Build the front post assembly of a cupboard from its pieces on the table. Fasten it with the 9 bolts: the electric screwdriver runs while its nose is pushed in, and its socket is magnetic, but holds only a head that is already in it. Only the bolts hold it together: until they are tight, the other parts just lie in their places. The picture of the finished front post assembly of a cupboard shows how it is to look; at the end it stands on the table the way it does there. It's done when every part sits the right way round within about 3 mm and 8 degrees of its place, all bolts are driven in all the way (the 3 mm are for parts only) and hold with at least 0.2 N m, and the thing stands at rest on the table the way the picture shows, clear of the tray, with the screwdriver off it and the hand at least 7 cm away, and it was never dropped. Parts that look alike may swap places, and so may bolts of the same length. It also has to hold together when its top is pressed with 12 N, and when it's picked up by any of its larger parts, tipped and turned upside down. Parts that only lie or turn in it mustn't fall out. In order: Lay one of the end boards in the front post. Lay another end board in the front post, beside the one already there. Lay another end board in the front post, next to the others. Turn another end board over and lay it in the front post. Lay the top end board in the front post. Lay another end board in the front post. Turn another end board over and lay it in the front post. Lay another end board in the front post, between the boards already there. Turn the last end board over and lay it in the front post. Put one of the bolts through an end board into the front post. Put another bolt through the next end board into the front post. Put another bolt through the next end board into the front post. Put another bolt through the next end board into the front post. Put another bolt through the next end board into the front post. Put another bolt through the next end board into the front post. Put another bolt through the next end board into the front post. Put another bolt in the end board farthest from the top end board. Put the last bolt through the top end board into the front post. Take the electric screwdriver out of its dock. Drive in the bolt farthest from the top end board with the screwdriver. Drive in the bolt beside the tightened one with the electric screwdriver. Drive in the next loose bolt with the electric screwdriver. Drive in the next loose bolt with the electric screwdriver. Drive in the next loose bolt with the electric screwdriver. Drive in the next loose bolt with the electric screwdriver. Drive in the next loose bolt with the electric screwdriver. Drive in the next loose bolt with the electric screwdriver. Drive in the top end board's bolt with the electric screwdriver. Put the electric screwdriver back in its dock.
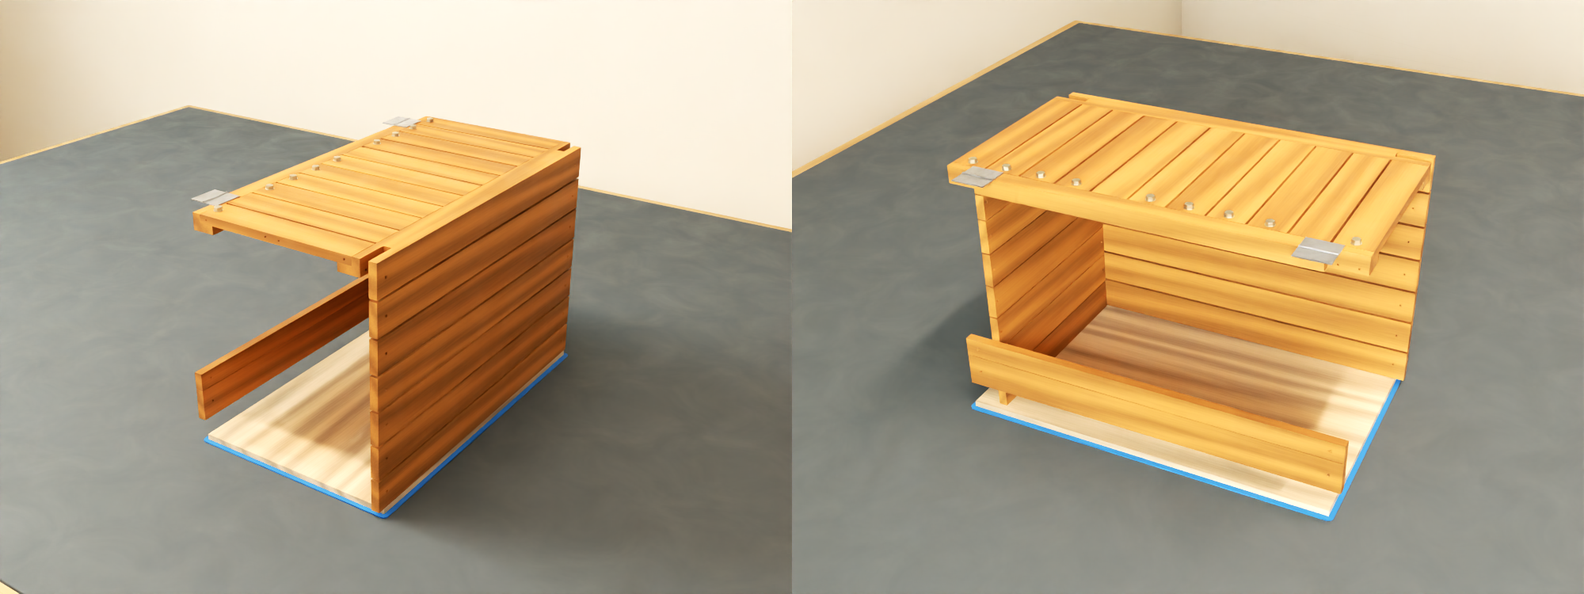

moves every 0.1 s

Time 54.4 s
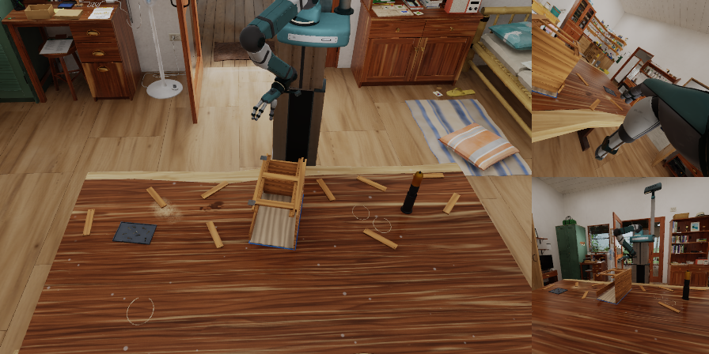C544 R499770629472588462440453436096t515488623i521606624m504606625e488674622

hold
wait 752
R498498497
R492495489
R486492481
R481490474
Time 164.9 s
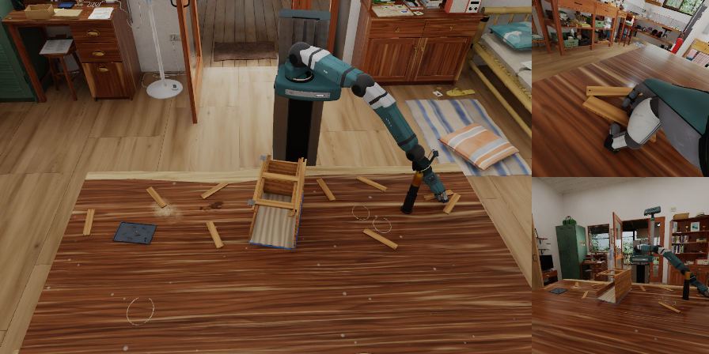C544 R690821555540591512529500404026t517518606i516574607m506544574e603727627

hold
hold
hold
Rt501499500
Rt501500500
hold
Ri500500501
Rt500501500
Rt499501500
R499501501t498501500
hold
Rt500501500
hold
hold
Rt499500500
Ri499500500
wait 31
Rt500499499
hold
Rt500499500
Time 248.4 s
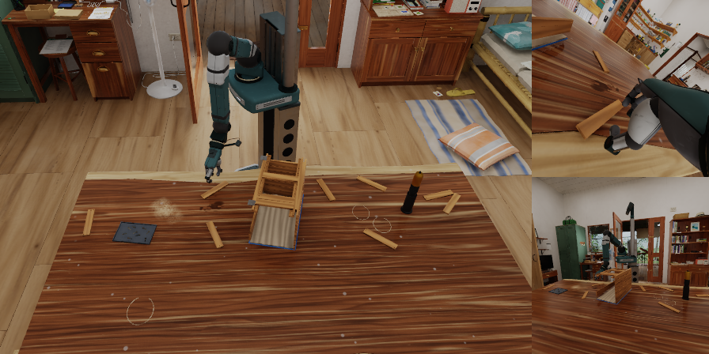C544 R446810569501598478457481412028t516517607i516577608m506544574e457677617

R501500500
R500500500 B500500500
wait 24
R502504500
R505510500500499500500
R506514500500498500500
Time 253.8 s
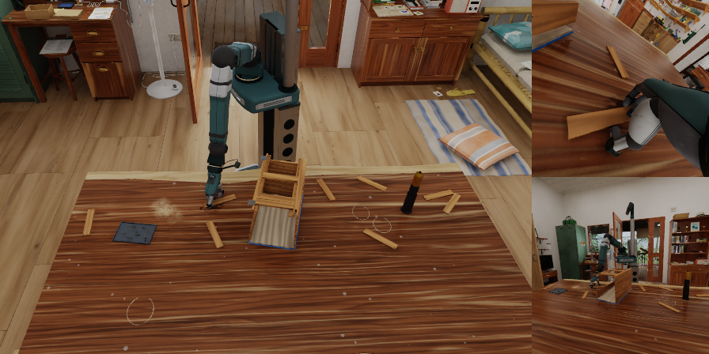C544 R450821545511599495459500409030t515516607i516577608m506544574e461688609

R499502501
Rt501501500
hold
hold
hold
hold
hold
hold
hold
hold
hold
hold
Rt501499500
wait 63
Rt501499500
hold
hold
hold
hold
hold
hold
hold
hold
hold
hold
hold
hold
hold
hold
hold
hold
hold
hold
hold
hold
hold
hold
hold
hold
hold
hold
hold
hold
hold
hold
hold
hold
hold
hold
hold
hold
hold
hold
hold
hold
hold
hold
hold
hold
hold
hold
hold
hold
hold
hold
hold
hold
hold
hold
hold
hold
hold
hold
hold
hold
R501499501499499501500
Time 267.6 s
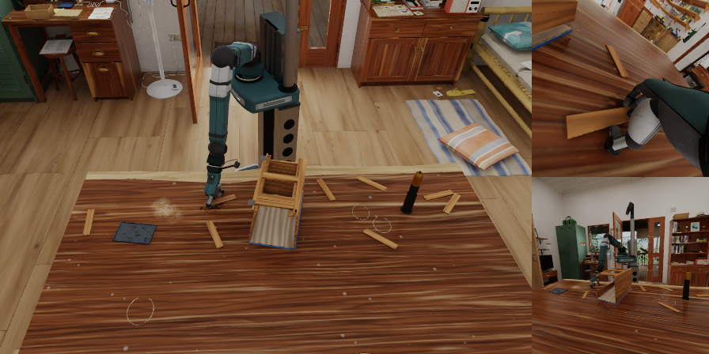C544 R450821545511599495459500409029t516516607i516577608m506544574e461688609

R504491503498498501500
R510486505495497502500
R518488507492495504500t499500500
R522494510491493504500
R521497510491494504500
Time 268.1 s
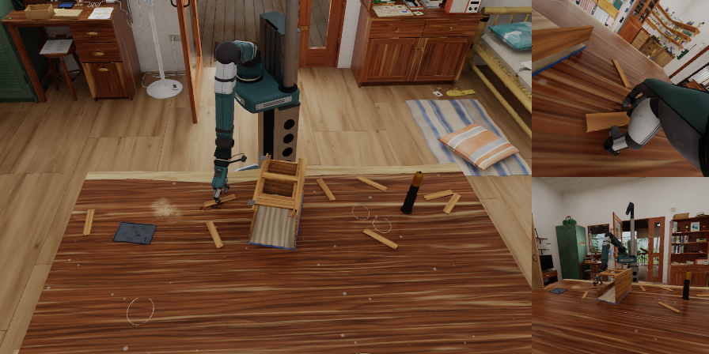C544 R457816548506599484467487406029t516516607i516577608m506544574e465684610

R517501508493495503500
R510508505496497501500
R507510498498498500500
R508506487499498500500
R511502479500497500500
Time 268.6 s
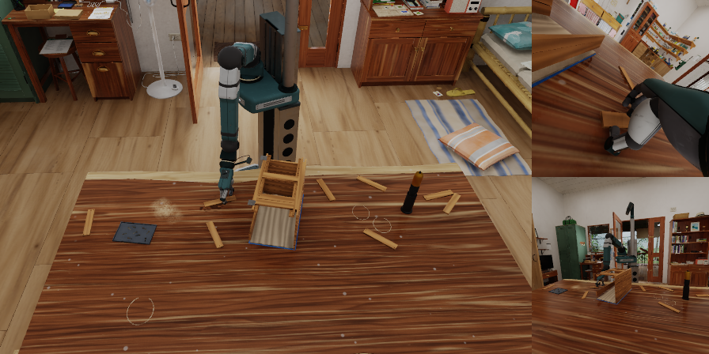C544 R463819546505598479473481406029t516516607i516577608m506544574e468688608

R511502474500497500500
R510502471500497500500
R507501470
R504500470
R501500474
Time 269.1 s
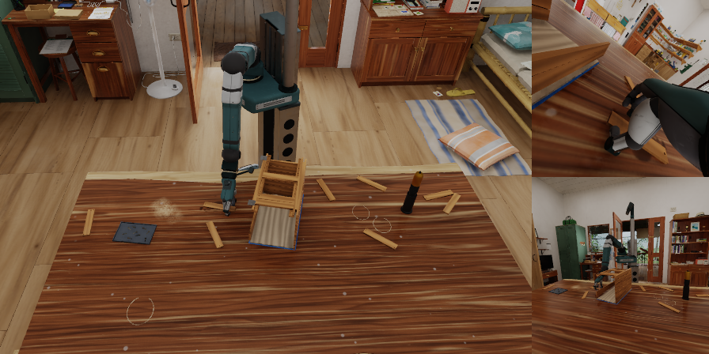C544 R466819530506598479476481405029t516516607i516577608m506544574e471693605

R497500481500500500500t500501500
R490501495503503499500
R484502505506505497500
R481502510507506497500
R481501511507505497500
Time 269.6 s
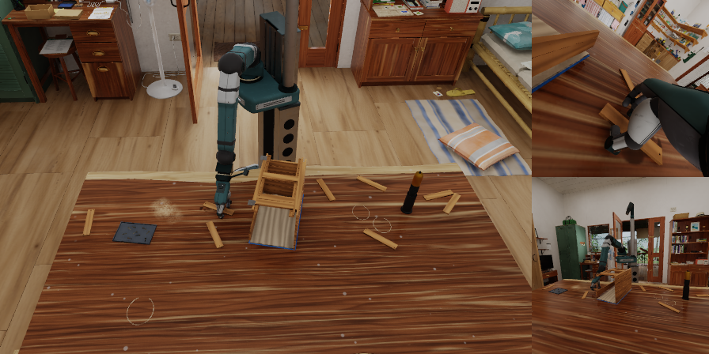C544 R459820530508599487469491405028t516517607i516577608m506544574e468694605

R481500511507505497500t500499500
R483501509506505498500
R488503506505503498500
R492504504503502499500
hold
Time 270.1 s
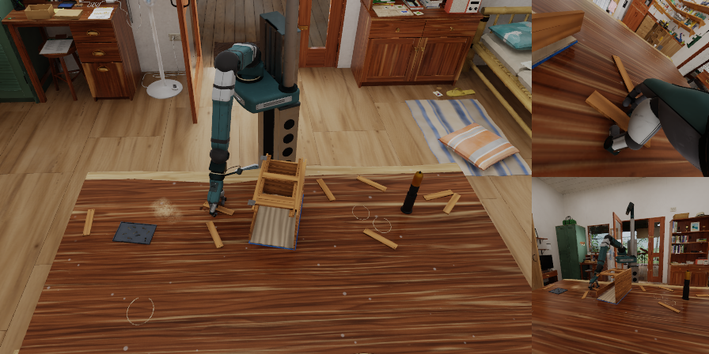C544 R453821534511599495463500407029t517517607i516577608m506544574e464692607

hold
hold
hold
hold
Rt498499500
hold
hold
hold
hold
Rt498499500
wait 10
Rt498499500
hold
hold
hold
hold
Rt500501500i501496500
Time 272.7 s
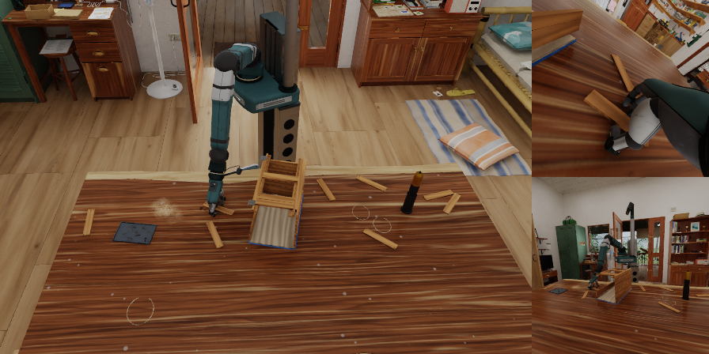C544 R453821534511599495462500407029t515517607i516577608m506544574e464692607

Rt502511500i502488500
Rt502512500i502488500
Rt501511500i501489500
Rt501506500i500495500
Rt500499500i500500499
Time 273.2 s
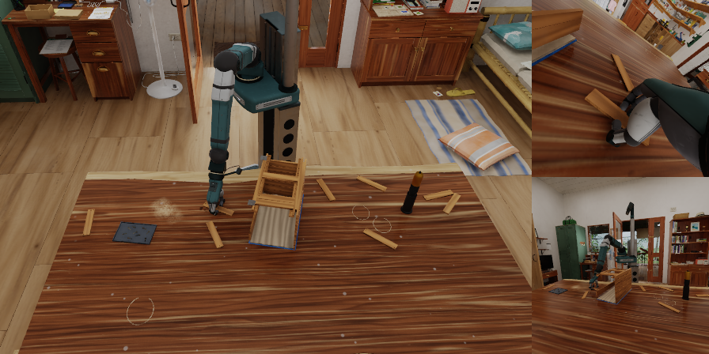C544 R453821534511599495463500407013t517527607i518565608m506544574e464692607

Rt499495499i500498498m500500499
Rt499497499i501496498m500500497
Rt500499499i501495498
Rt500501500m500500497
Rt500504499i500495499m500500497
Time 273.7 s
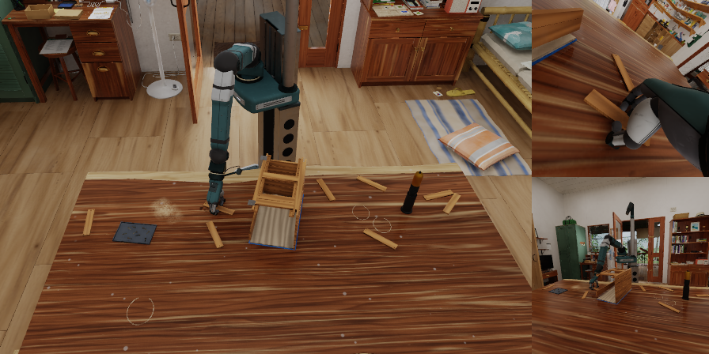C544 R453821534511599495463500407014t517524605i518562606m506544570e464693607

Rm500500497
Rt501504500m500500497
Ri501494498m500500497
Rm500500497
Rm500500497
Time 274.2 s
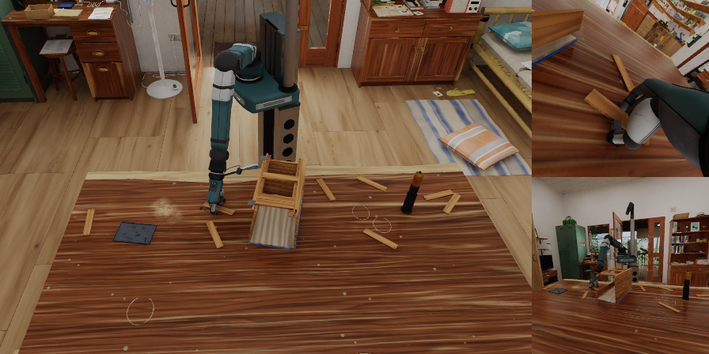C544 R453821535511599495463500407012t517526607i518563608m506544565e464692607

Rt500502498
Rm500501498
hold
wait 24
R500499500
R500496499
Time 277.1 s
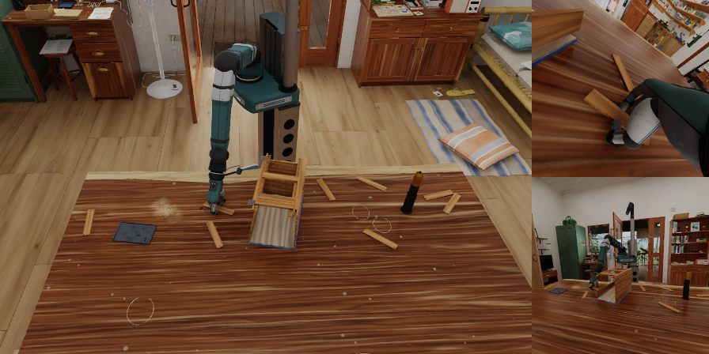C544 R453821534511599495463500407013t517526606i518563608m506545563e464692607

R499493499
R500488500i501493497
R500483500
R502476498
R503470497
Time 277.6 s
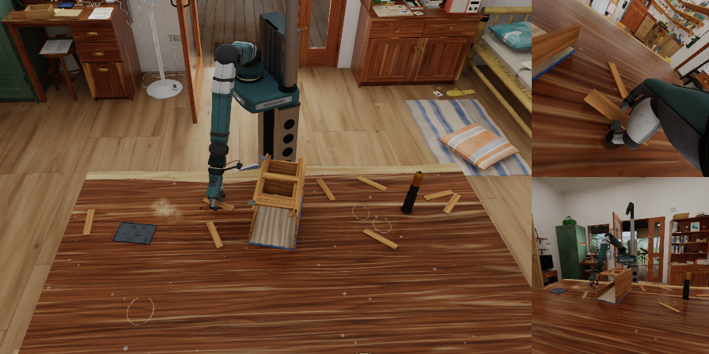C544 R454812534511599495463500407013t517526606i518563608m506545563e465686609

R505463495500499500500
R507458495
R509454494500499499500
R510451493500499499500
R511451494
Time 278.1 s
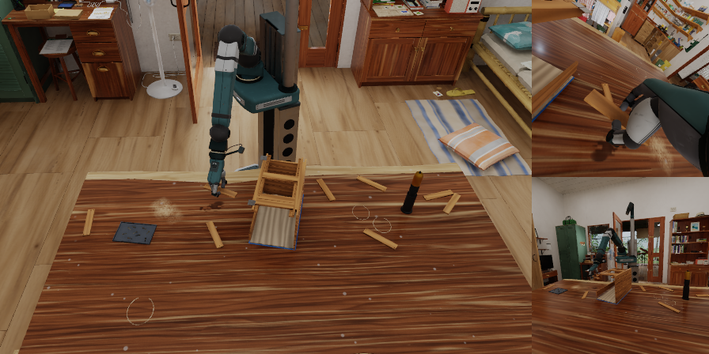C544 R458788530512599495464499407013t517526606i518563608m506545563e468672617

R511453495500498500500
R512453495500498500500
R512453495500499499500
R515454494500499499500
R519456492500498499500
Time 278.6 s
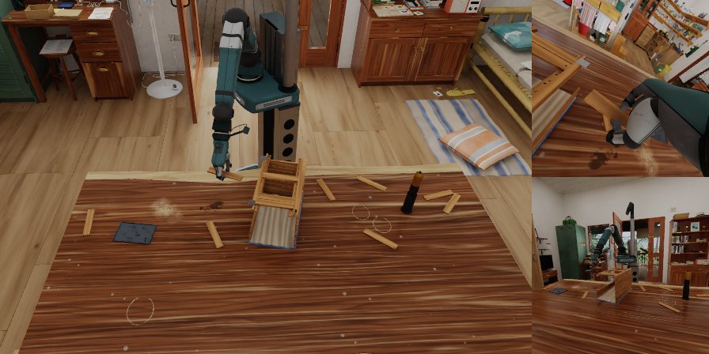C544 R464763528513599494467499406013t517526606i518563608m506545563e473660628

R526464487500497499500
R534474483500496498500t499502498
R541484480500495498500
R545491480499495498500
R546497483499495497500
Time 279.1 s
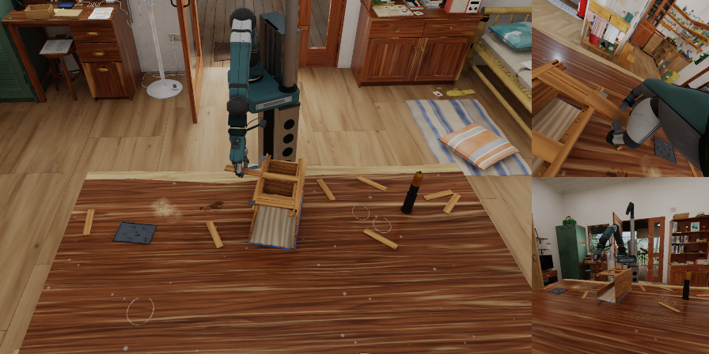C544 R484752518517598495475500403013t517526606i518563608m506545563e480659628

R546502486499495497500
R545508489499495498500
R544514490499496498500
R539518492500497498500
R533518493500497498500
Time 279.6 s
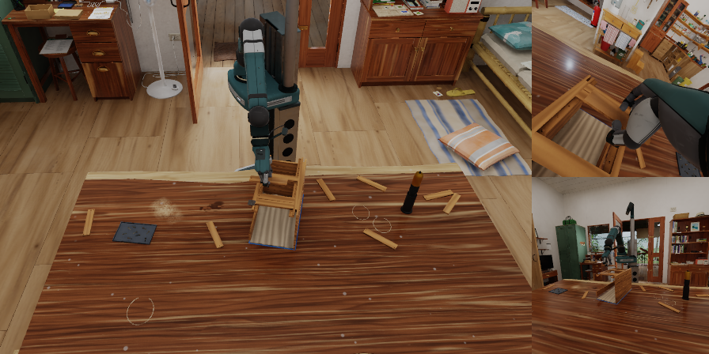C544 R506759511521598496483500402013t517526606i518563608m506545563e488666621

R525515494
R517512496499498499500
R509512499
R503512500
R500509500
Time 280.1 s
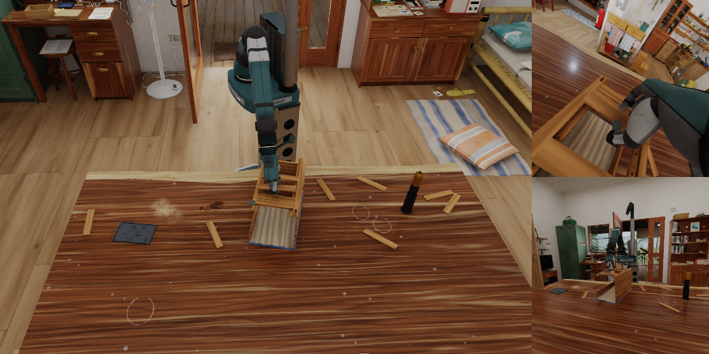C544 R512766510522597496485500401013t517526606i518563608m506545563e491671617

hold
hold
hold
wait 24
R501501500500501499500
R502502500
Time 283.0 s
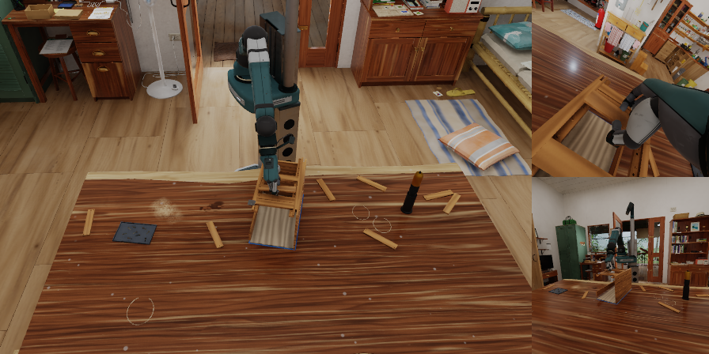C544 R512766510523597496484500401013t517526606i518563608m506545563e491672617

R502503499
R501504499
R501506500
R500506500
hold
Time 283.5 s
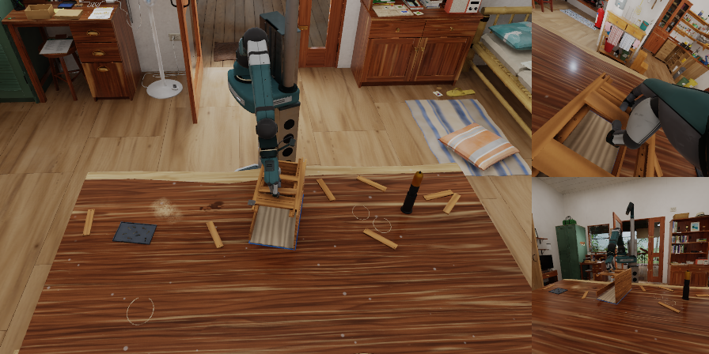C544 R513769509523597496484500401013t517526606i518563608m506545563e491673616

Rt499502499
hold
hold
hold
hold
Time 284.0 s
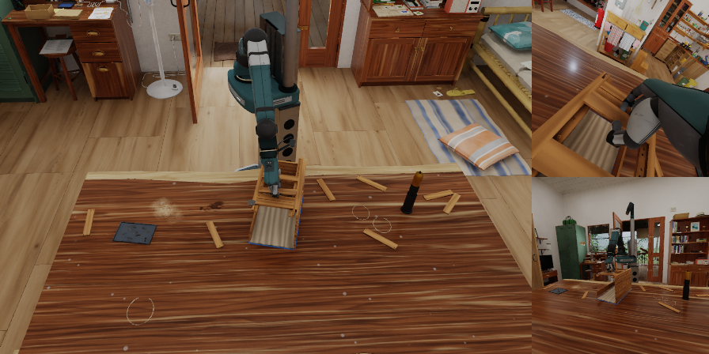C544 R513769509523597496484500401013t517526607i518562608m506545563e491674615

Rt500503498
hold
hold
R500500500t499502498
hold
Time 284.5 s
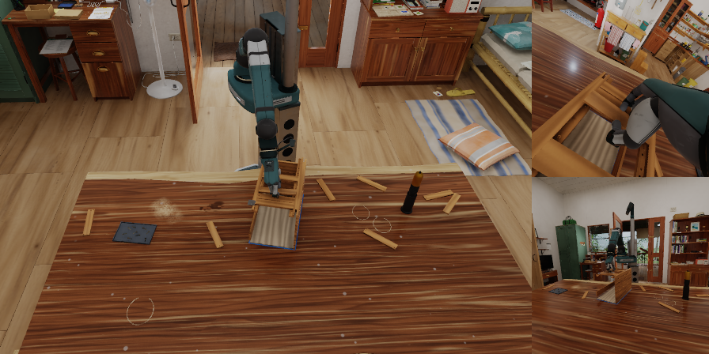C544 R513769509523597496484500401013t517526607i518562608m506545563e491674615

hold
hold
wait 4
Rt500503498
hold
hold
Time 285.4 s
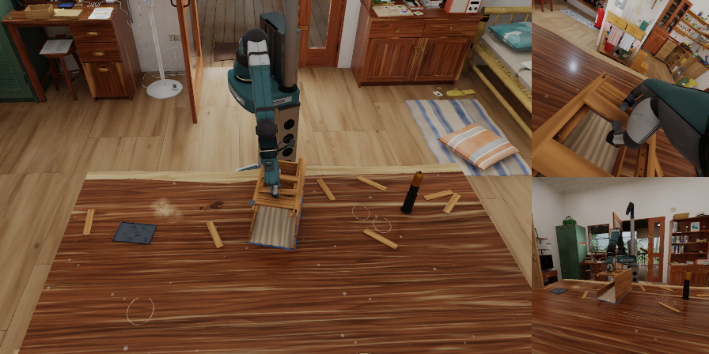C544 R513769509523597496484500401013t517526607i518562608m506545563e491674615

hold
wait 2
R500499501500501499500
hold
hold
R500500500
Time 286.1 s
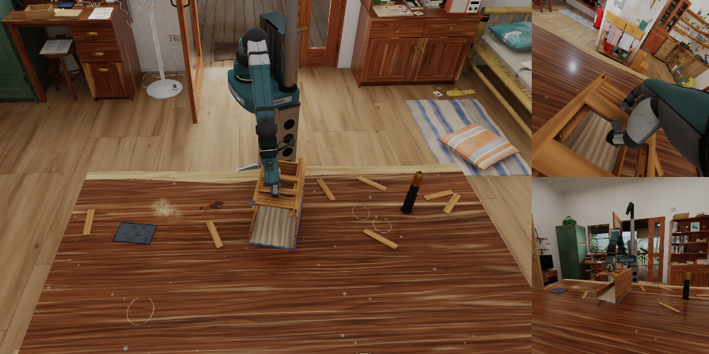C544 R513769509524597496483500401013t517526607i518563608m506545563e491673616

hold
hold
hold
Ri501494498
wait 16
Ri501493497
hold
R498500501t499502498
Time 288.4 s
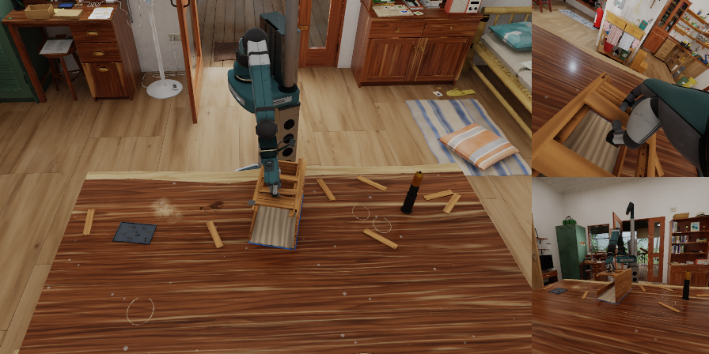C544 R513769509524597496483500401013t517526607i518563608m506545563e491673616

R497500501
hold
hold
hold
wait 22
Rt500502499i501496498
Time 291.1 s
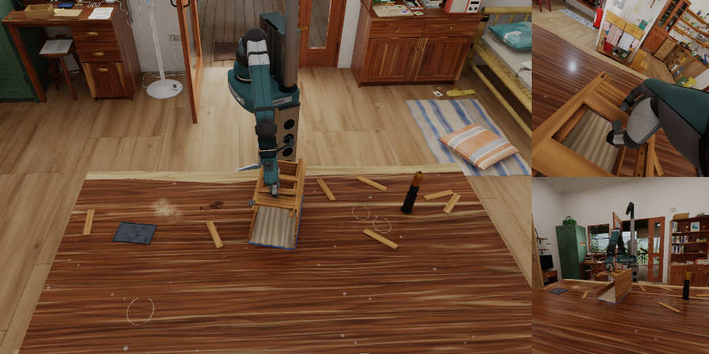C544 R512769509524597496483500401013t517526607i518562608m506545563e491673616

R499500500500500500500t500501500i500499500
Rt500498500i500502500
Rt499495501i499504500
R500498501t500499500i500501500
R500492501t499495500i499508500m500499504
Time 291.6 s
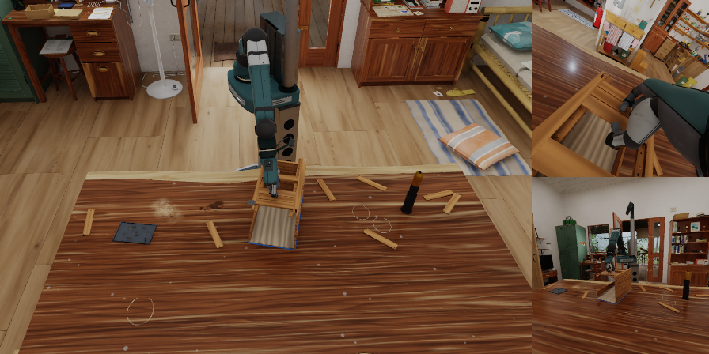C544 R512768509523597496483500401017t517523607i517565608m506545563e491673616

R500487500t500497499i499508499m500500506
R500487500t500498499m500500506
R500490501m500500506
R500494501i500501500m500499505
hold
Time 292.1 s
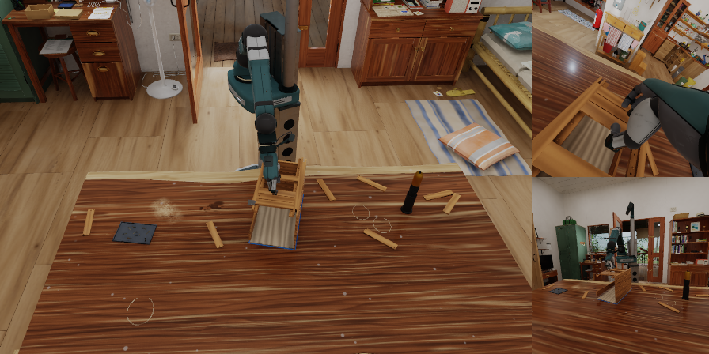C544 R512763510523597496483500401023t517520606i517573607m506543573e491671618

Rm500500502
hold
R500500500
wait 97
R501493501
R502485503501499500500t500499500i500501500
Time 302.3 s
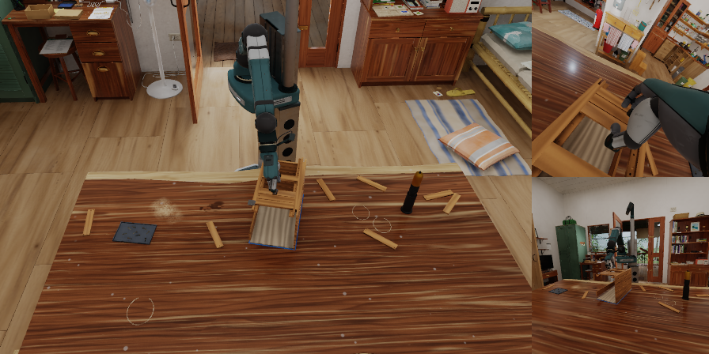C544 R512762510523597496483500401023t517520606i517573607m506544574e491670618

R506485513502497502500
R510490526504494503500t500498500i500502500
R513496538506492505500
R514499543507490506500t499498500i499502500
R511501542507490505500
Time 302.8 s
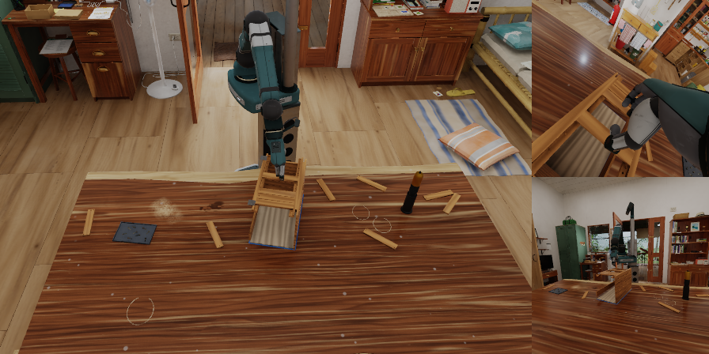C544 R518758527516598507496508400027t516518606i516576607m506544574e492662626

R509501537506491505500t500498500i500502500
R507501530505493504500
R506501523504495503500t500499500
R504501514503497502500
R502501506
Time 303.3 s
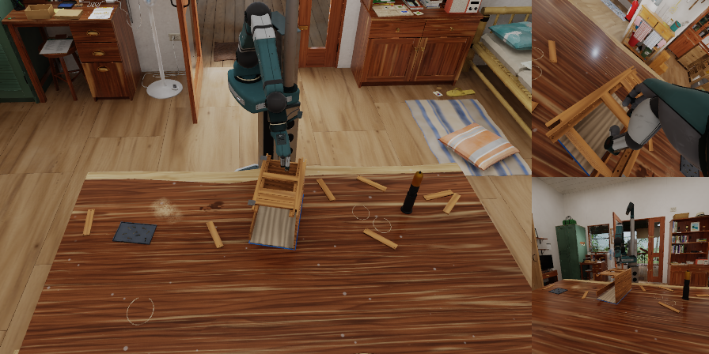C544 R520759539510598515505515401029t516517607i516577607m506544574e493656633

hold
R500499500500500500500
R500499500
hold
hold
R501500500 B497500504
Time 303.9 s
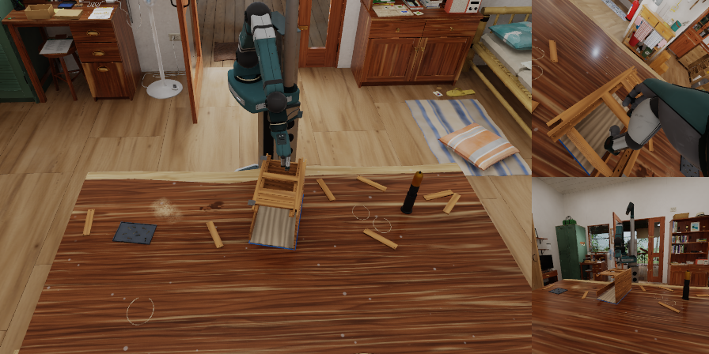C544 R521759540510598515505515401029t516517607i516578607m506544574e494656633

R507500502500499500500 B486500518
R521500505500496500500 B472499536
R535499508500494501500 B462498549
R533499509500494500500 B460498551
R515500506 B466499543
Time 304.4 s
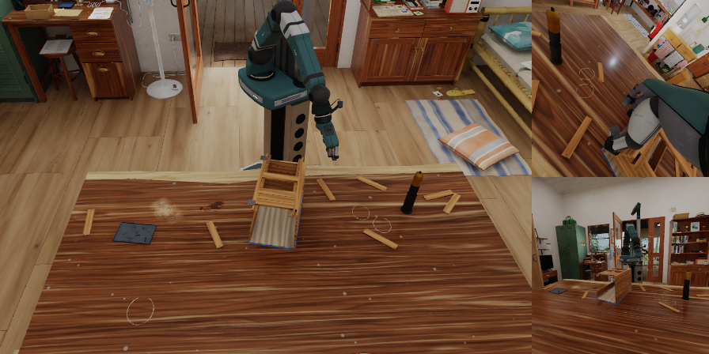C544 R569759557506598517527515405029t516517607i516578607m506544574e518657640

R495500499500500499500 B478499527
R479500493500504500500
R470500488500506500500
R473500489500505500500
R485500495500503500500
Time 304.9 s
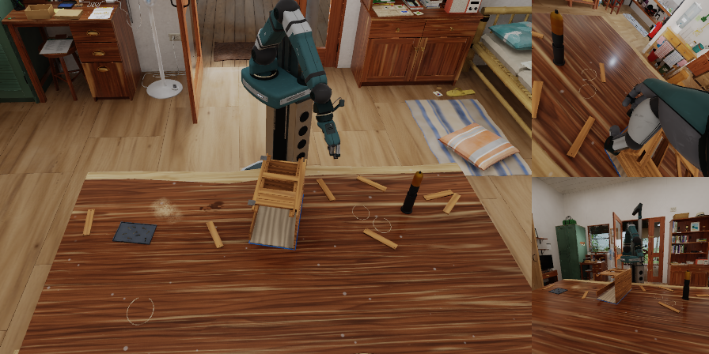C544 R565759557507598517524515404029t516517607i516578607m506544574e522656643

R494499498
hold
hold
hold
hold
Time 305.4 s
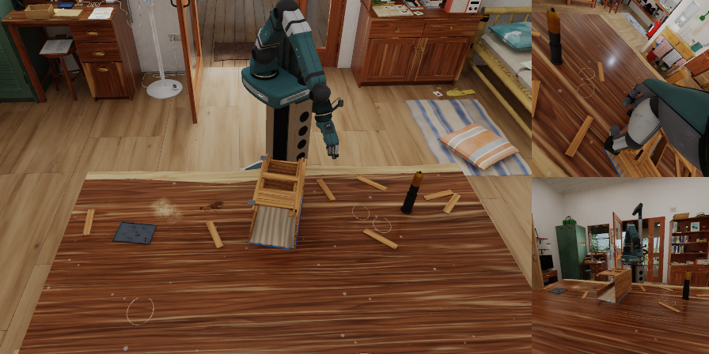C544 R564759556506598517523515404029t516517607i516578607m506544574e521656643

hold
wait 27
R500504501
R500514501
R500527501
R499538502
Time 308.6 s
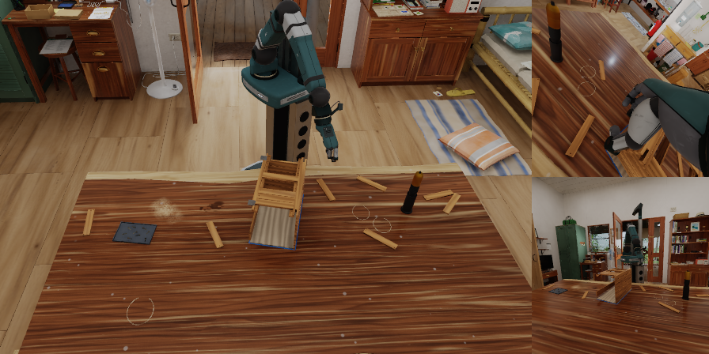C544 R564765557506598517523515404029t516517607i516578607m506544574e522658641

R499545501
R500550500
R500553499
R500553498
R499551498
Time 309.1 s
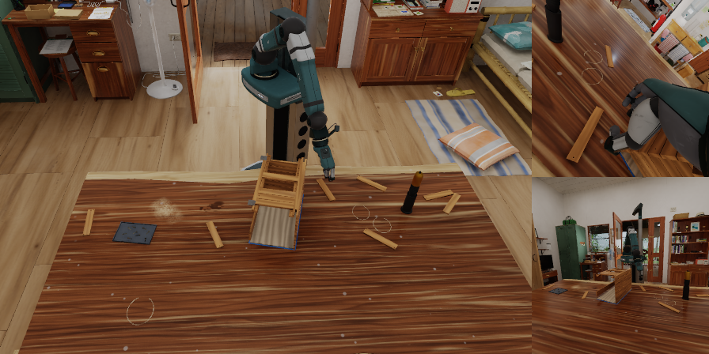C544 R564791556506598517523515404029t516517607i516578607m506544574e527671630

R498550498
R498546500
R499539500
R499530501
R499521500
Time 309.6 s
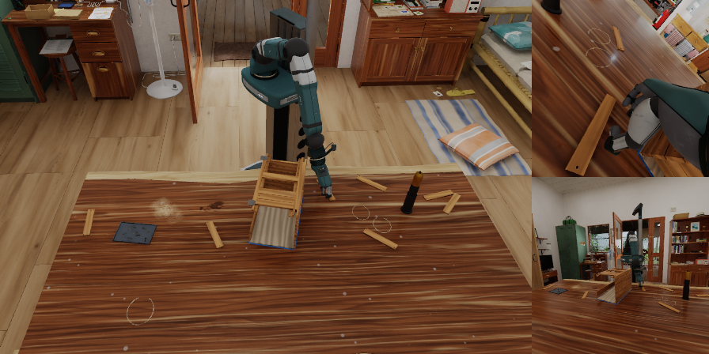C544 R564814556506598517523515404029t516517607i516578607m506544574e531687621

R499515500
R500512500
R506509502
R517504505500497499500
R525500509500495500500
